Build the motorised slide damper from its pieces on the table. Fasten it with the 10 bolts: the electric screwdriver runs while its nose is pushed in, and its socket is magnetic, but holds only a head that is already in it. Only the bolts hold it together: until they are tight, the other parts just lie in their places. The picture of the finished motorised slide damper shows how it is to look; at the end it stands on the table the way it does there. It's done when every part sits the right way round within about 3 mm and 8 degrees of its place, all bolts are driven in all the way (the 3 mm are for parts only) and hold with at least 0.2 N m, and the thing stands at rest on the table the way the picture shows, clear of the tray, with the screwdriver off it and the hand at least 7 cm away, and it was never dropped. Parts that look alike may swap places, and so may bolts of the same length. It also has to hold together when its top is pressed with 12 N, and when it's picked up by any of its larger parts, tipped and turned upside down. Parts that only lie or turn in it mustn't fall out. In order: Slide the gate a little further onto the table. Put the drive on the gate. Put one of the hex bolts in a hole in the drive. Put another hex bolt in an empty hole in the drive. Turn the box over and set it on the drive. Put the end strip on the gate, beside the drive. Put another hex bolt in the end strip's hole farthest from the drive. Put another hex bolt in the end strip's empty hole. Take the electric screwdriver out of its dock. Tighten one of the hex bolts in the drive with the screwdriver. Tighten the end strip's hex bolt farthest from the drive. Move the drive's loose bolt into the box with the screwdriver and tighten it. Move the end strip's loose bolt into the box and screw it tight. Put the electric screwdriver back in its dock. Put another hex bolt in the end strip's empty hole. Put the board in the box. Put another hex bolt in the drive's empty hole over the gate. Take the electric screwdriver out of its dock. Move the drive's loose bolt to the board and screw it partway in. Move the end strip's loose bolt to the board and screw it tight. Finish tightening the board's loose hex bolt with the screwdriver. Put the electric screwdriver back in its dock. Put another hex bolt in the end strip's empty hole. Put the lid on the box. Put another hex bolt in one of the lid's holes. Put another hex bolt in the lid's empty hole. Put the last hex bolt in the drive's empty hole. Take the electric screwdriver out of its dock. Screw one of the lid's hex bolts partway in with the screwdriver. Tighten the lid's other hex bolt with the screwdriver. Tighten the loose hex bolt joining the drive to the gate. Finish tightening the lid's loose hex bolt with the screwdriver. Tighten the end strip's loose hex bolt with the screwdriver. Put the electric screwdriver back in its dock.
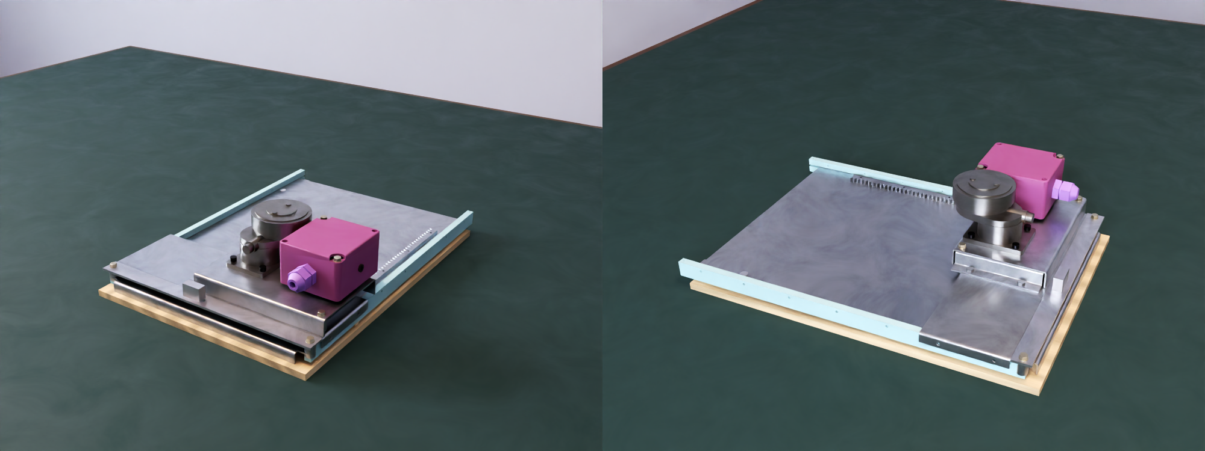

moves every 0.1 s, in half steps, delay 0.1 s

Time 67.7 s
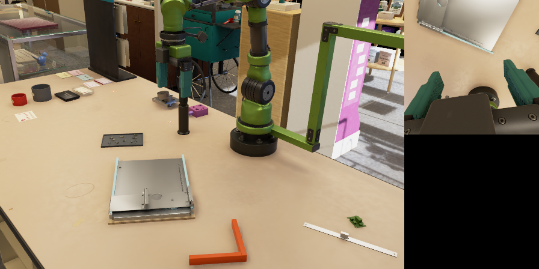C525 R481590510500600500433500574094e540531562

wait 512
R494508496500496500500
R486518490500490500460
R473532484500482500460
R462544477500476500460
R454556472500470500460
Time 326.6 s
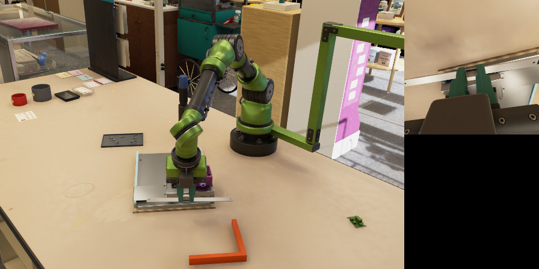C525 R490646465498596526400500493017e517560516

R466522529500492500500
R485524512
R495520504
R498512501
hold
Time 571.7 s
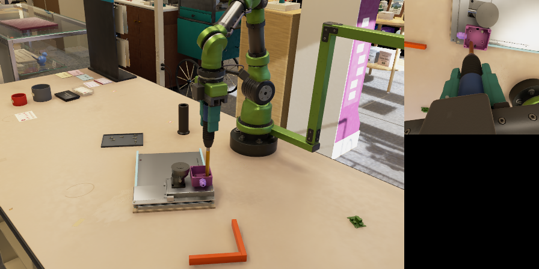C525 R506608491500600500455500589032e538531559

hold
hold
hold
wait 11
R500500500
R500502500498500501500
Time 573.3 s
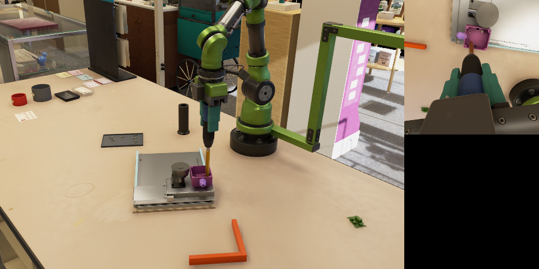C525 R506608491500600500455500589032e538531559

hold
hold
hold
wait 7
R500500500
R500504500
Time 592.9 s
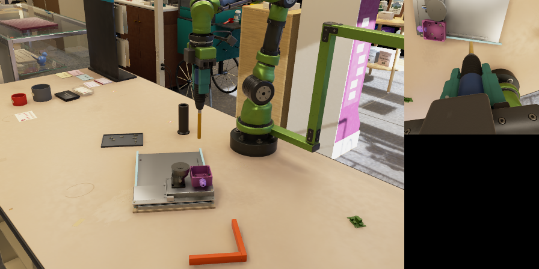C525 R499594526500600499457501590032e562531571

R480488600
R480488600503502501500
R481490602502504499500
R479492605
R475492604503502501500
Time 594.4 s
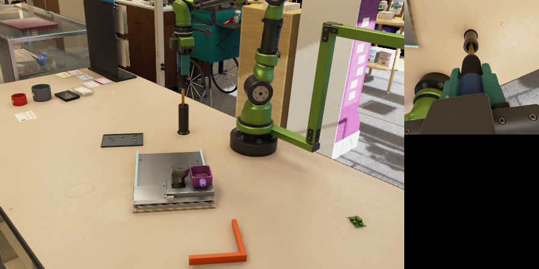C525 R484605595500600500462500593032e556530573

R501546497
R502534499
R501528502
R501528502
R500518500
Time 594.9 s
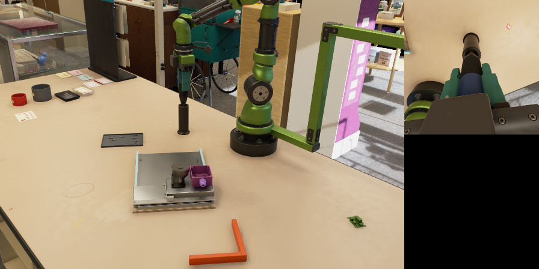C525 R484618594500600500462500593032e552530572

hold
hold
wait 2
R500500500
R500504500
R499506498
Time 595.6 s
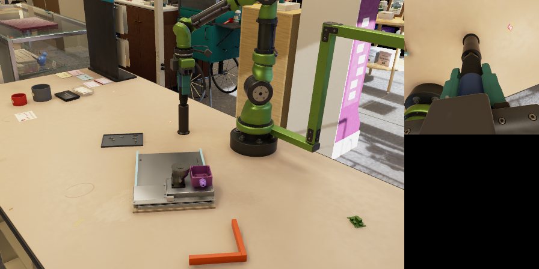C525 R484621594500600500462500593032e551530572

R500504500
R500502500
hold
hold
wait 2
R499502498500500500516
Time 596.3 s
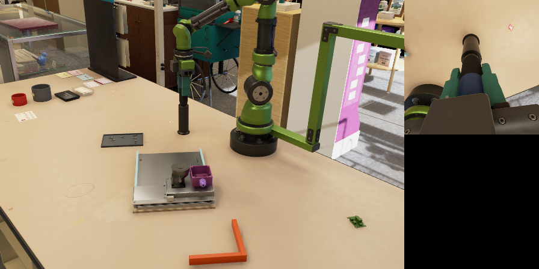C525 R484622595500600500462500593032e550530572

hold
hold
R500502500498500501500
hold
R500500500
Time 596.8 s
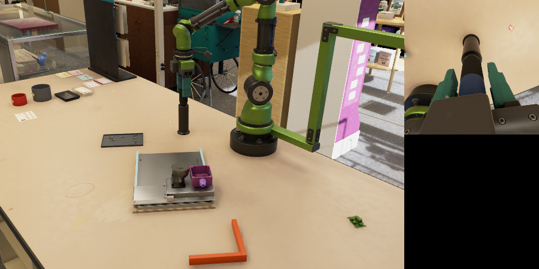C525 R484622594500600500462500593048e550530572

hold
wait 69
R500498500
R500486500
R500470500
R500448500
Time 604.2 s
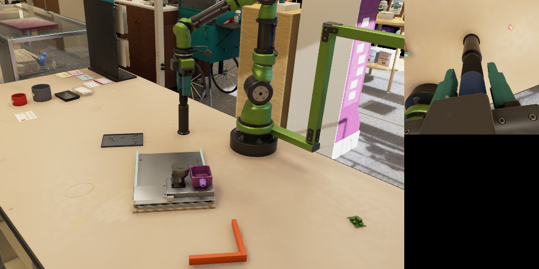C525 R484620594500600500462500593048e550530572

R500430500500502500500
R493430498496508499500
R481444494490516497500
R457472485481534494500
R435498476474550492500
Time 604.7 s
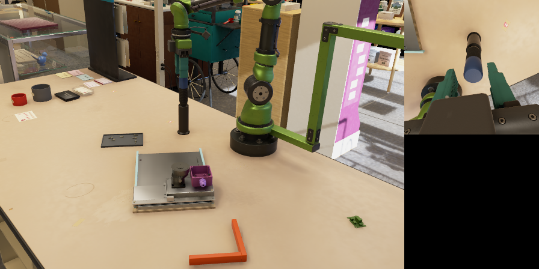C525 R481604593501600495471505596048e554530573

R422514470468560488500
R417520468466564482505
R419528463465564478500
R425534461466564476500e405528512
R433540460466564469500
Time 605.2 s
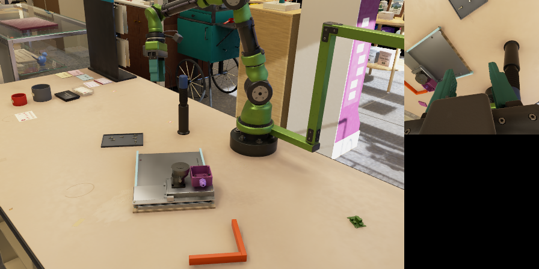C525 R460609584505593463531533589053e526533571

R439548460467562465497
R448558459467558461500
R457566462467554459500
R467576465467552454500
R474584469468548452500
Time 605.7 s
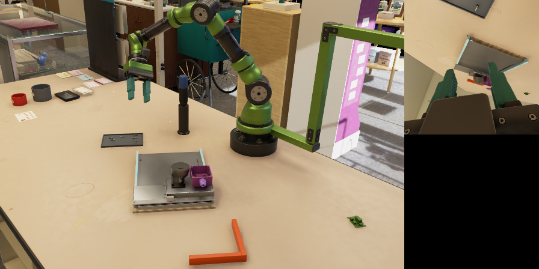C525 R445624573509574433583532546050e502545575

R485590476471542453500
R494588483476534455500
R499570492482524468500
R499548498490514482500
R500526500497506492500
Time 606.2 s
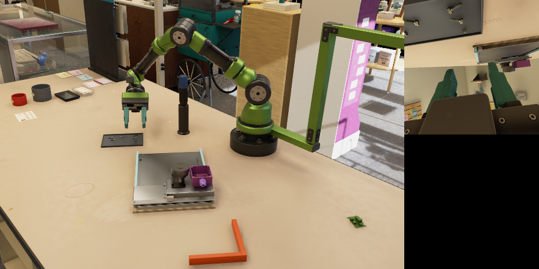C525 R442645568510554416599502512050e485563579

hold
hold
hold
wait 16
R500506500500500500463
R500516500500502500500
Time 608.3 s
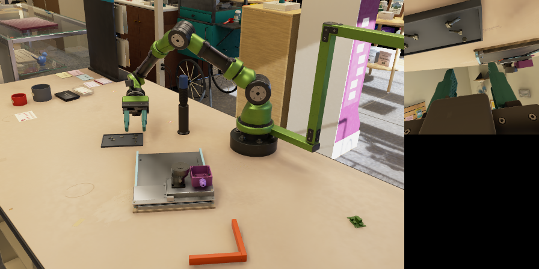C525 R442647568509553416599500511050e483566580

R498524501
R498528501500504500500
R498526501
R500528500500502500500
R500524500
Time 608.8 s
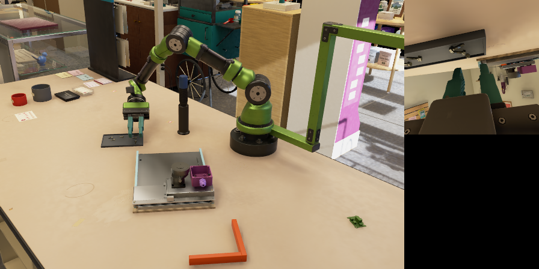C525 R442654568507553416600500509019e481569580

R500518500
R500512500
R498508501
R498506501
R500504500
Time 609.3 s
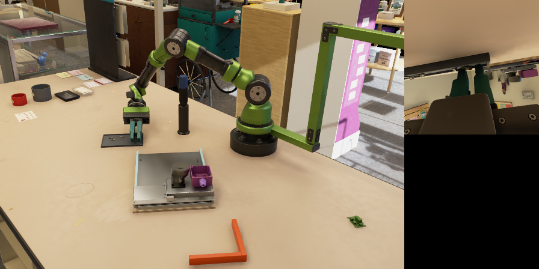C525 R442658568507553415600500508013e480572581

hold
R502504499500500500487
hold
hold
hold
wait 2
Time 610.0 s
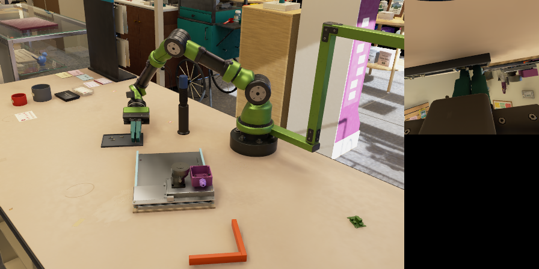C525 R442658568507552415600500508006e479573581

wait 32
R500496500
R503484501
R502456499505500502500
R502428495512498504500
R511412488517496505500e546424454
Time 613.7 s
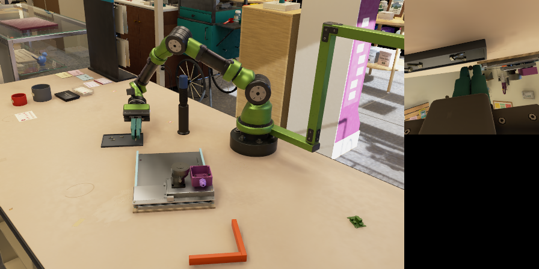C525 R442653568506554416600501508006e482569580

R518406479518498504500
R526412465521498505500
R533422455523496507500
R538434444523496507500
R544444438523496507500
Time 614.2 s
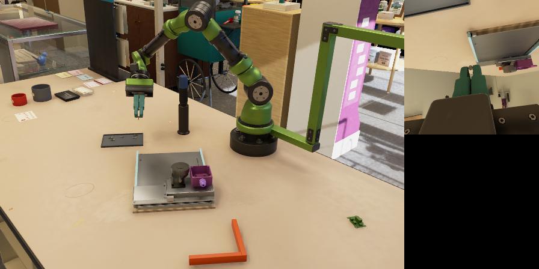C525 R448629560504570428599505511006e500546566

R548454430525496506500
R548460426527496505500
R551464423527496505500
R557470421525496506500
R558478418525496506500
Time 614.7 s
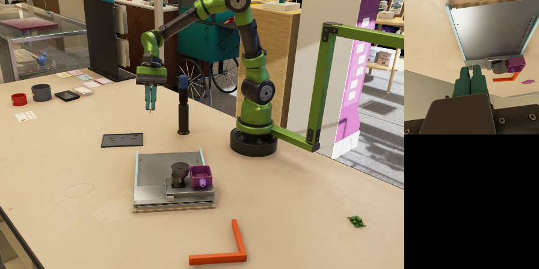C525 R462617541501585448598509516006e530532562

R558482418527496505500
R558488418527496505500
R556492419527496505500
R556500419527496505500
R556508419527496503500
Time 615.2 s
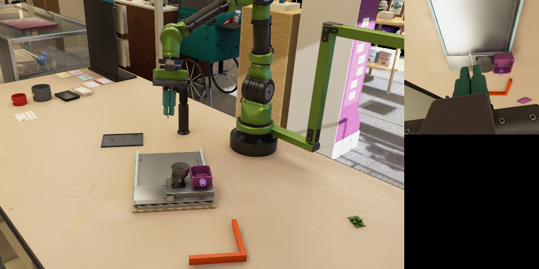C525 R478613519497596472597510524006e544530569

R557516421527496503500
R558522423527496503500
R558528425527496503500
R559532426527496503500
R555538428525496504500
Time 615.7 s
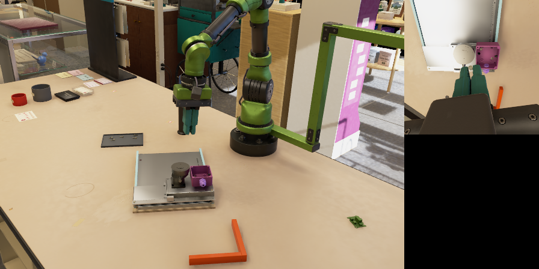C525 R494617497493600498595508530006e541531557

R550548432525494504500
R544560438526494502500
R538572444524496502500
R530584458522496503500
R522592471520496502500
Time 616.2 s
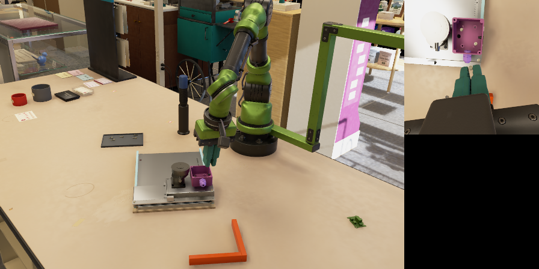C525 R508632479489597522593503536006e538540531

R511580483515498501500
R502560493509498501500
R499538498
R500522500
R500510500
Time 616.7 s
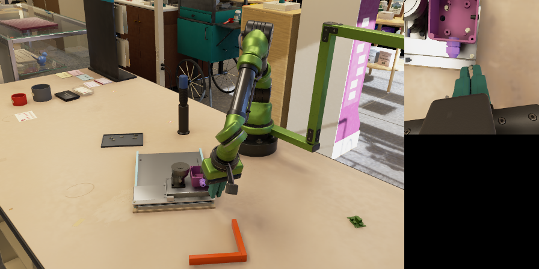C525 R511651475486593534592500538006e537552516

R500504500
hold
hold
hold
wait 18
R500504500
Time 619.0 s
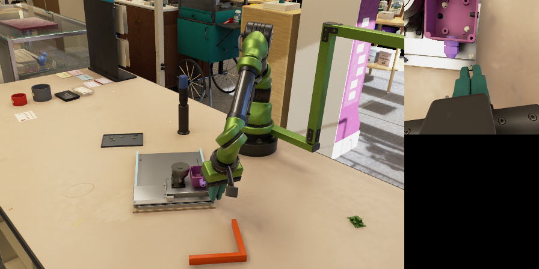C525 R511652475486593534592500538006e537552515

R500506500
hold
hold
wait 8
R500504500
R500506500
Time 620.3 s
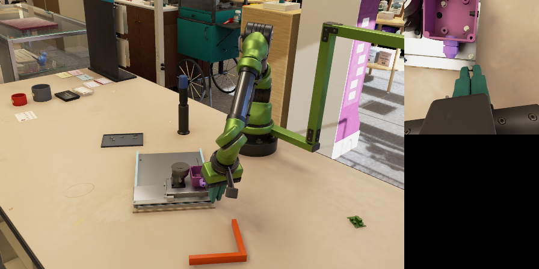C525 R511653475486593534592500538006e537553515

hold
R500502500
R500502500
R500502500
R500504500
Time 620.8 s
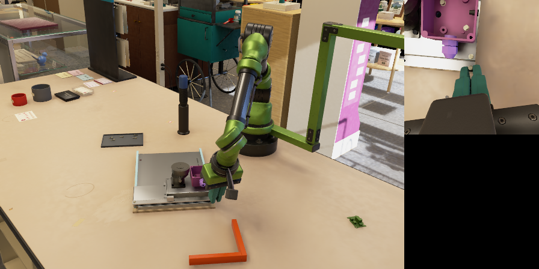C525 R511654475486593534592500538006e537553515

R500504500
R500504500
R500504500
R500504500
R500504500
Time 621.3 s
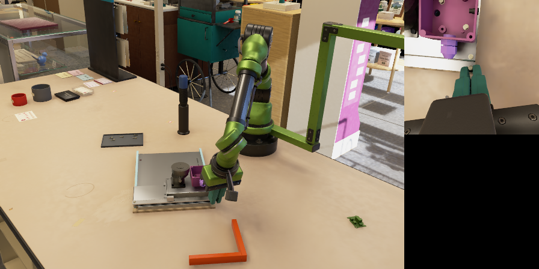C525 R511655475486593534592500538006e537554514

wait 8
R500502500500500500514
R500502500500500500504
hold
hold
hold
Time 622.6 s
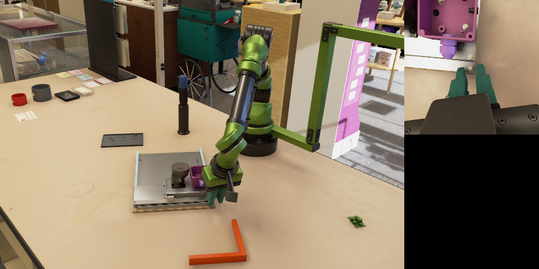C525 R511656475487593534592499538020e537554514

hold
hold
hold
hold
hold
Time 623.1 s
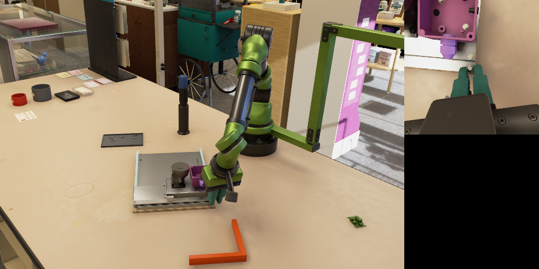C525 R511656475486593534592499538010e537554514

R500500500
hold
hold
hold
hold
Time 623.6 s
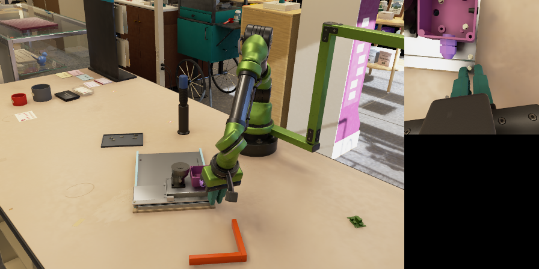C525 R511656475487593534592499538010e537554514

hold
hold
hold
hold
hold
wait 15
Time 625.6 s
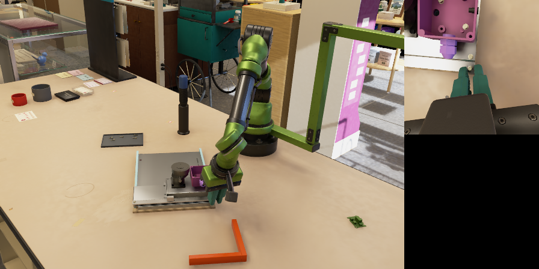C525 R511656475487593534592499538010e537554514

hold
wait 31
R500492500
R502482499
R518474496499492496500
R540472494497482492540
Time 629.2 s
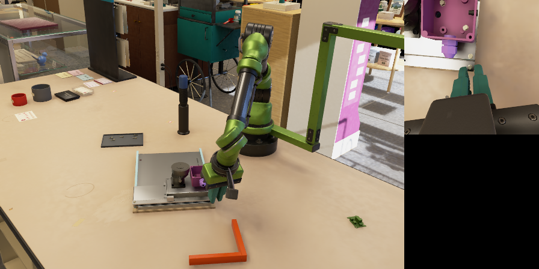C525 R511653475487593534592499539010e537553515

R565476492496474489540
R586482487495466485540
R598484485495460485540
R601486486495460485537
R600488484495460485500
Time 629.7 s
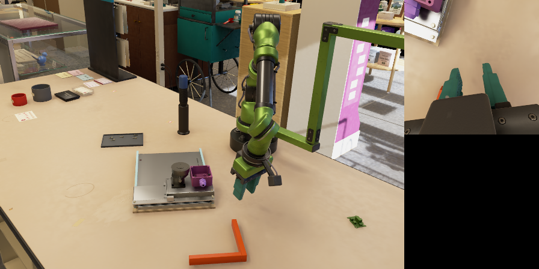C525 R533647472489596526575491565041e543547520

R598492485493460486500
R597494485493460486500
R594492484494460487500
R596494483492460490500
R598496485492458490500
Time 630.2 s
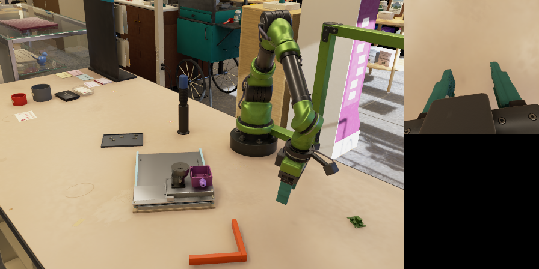C525 R560645468493598517544488589057e549546522

R601496486492458490500
R601494486492460490500
R600498484490460491500e514514485
R598502483491458493500e507522477
R593504482491460493500e509526471
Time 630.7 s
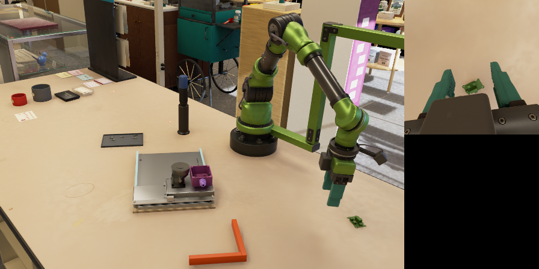C525 R588644465497600507504493600057e556548520

R590504485492462494500e511528471
R566508488492472496500
R535514492495484498500
R516512497497492497500
hold
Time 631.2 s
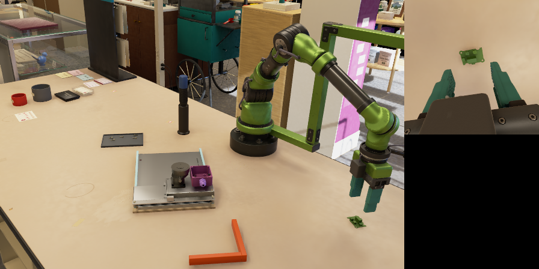C525 R606647462499600500478499597057e559554514

R500502500
hold
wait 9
R500504500500500500475
R498514501
R499522503e496512489
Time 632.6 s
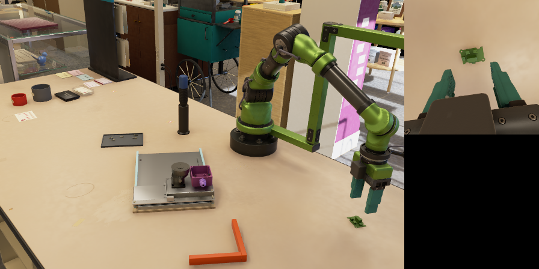C525 R606647462500600500477500597057e559555513

R498524501501500502500
R500524500e494514487
R500524500
R501524502e494512487
R501524502
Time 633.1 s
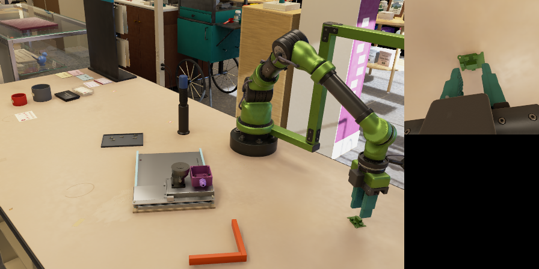C525 R606654462499600500477499597032e558558510

R500520500
R500518500
R500512500
R500506500
hold
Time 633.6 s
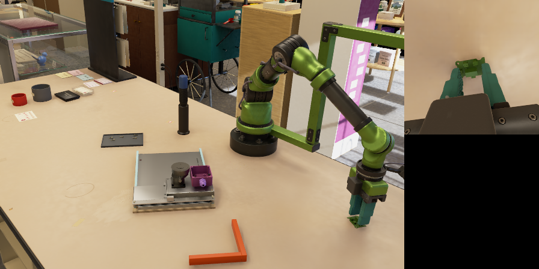C525 R606659462499600501477499597032e558561508

hold
R500498500500500500468
hold
hold
hold
hold
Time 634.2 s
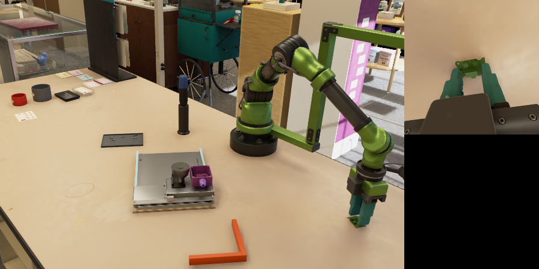C525 R606659462499600501477499597031e558561508

hold
hold
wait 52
R500492500
R498480501
R482472515
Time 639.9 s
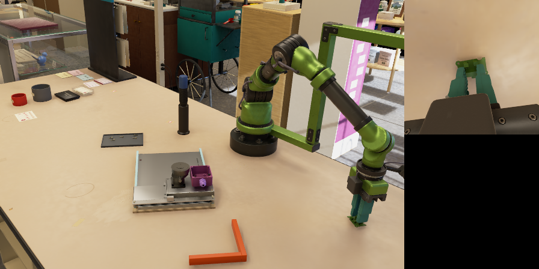C525 R606658462499600500477499597017e558560508

R461472535
R441474550500502500500
R427480559
R421482559502504499500
R419484558e455456558
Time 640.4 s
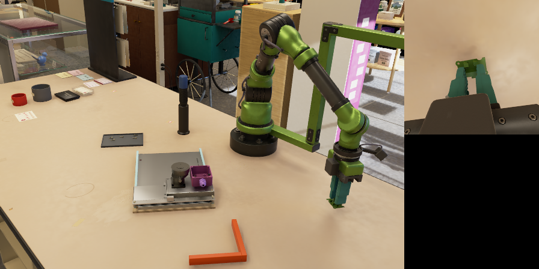C525 R591651474500600500478500598017e550549518

R418484556500502500500
R417482552501502502500
R415482547501504502500
R411484542
R405484537502502499500
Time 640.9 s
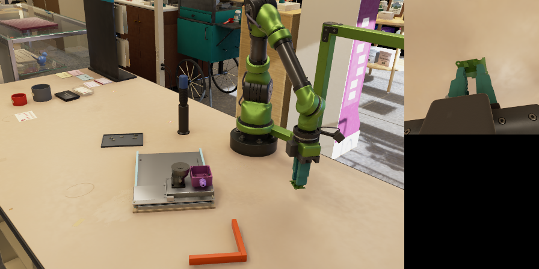C525 R568646488500600499481501598017e540537537

R402484534502502499500
R400486529501502502500
R400486524501502502500
R402484517
R400484512500504500500
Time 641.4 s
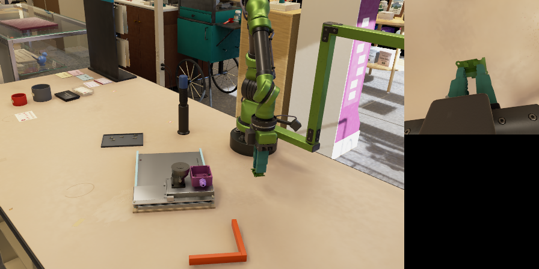C525 R540642495500600500483500599017e539532552

R398486506
R396486500501502502500
R401490494501502502500
R410494491e455512492
R431496490500502500500
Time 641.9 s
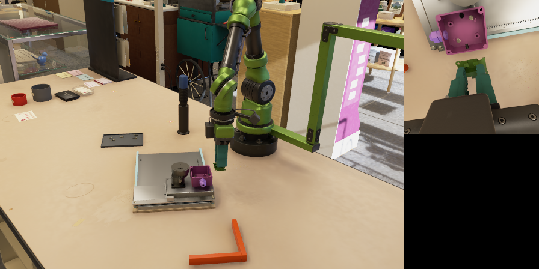C525 R513638495500600500486500599017e533533554

R452498489
R467508490501502502500
R479520495
R490526497
R497528499498500501500
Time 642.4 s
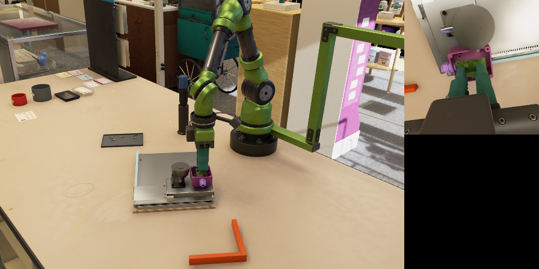C525 R502641493500600501487499599017e524536551

R502524499
R502518499
R502510499
hold
R500500500
